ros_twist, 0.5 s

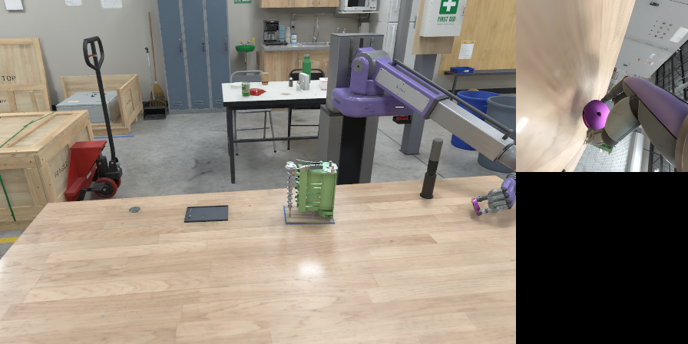R 686 170 36, -29 -85 -44, 95 -32 0, 32, tips 15 10 122, 15 81 123, 7 33 77, -8 30 70, -17 31 62. Base. Camera 1661 -678 659, -90 9 -42, 11 99 -1

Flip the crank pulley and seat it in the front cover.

twist: {linear: {x: 0.000, y: 0.001, z: -0.003}, angular: {x: 0.00, y: 0.00, z: 0.00}}
gripper: {position: 0.017}
thumb: {thumb_x: 0.000, thumb_y: 0.000, thumb_z: 0.000}
index: {index_x: 0.000, index_y: 0.000, index_z: 0.000}
middle: {middle_x: 0.000, middle_y: -0.001, middle_z: 0.003}
ring: {ring_x: 0.000, ring_y: 0.000, ring_z: 0.000}
little: {little_x: 0.000, little_y: 0.000, little_z: 0.000}
cmd_vel: {linear: {x: 0.000, y: 0.000}, angular: {z: 0.000}}
